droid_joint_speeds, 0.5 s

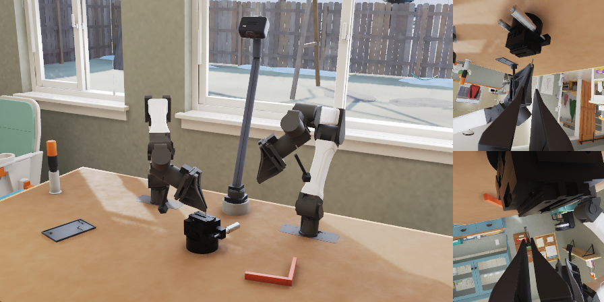R joints 34 10 106 22 35 -42, 337 36 145, -15 89 -42, -99 -16 1, 8. L joints 7 -34 112 67 48 -43, 248 187 235, 36 -71 -61, 90 44 1, 17. Camera 1555 667 728, -87 -40 -28, -42 91 2

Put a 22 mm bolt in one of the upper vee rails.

[0.01, 0.01, 0.07, -0.09, -0.01, 0.00, 0.96, 0.00, 0.00, 0.00, 0.00, 0.00, 0.00, 0.78]
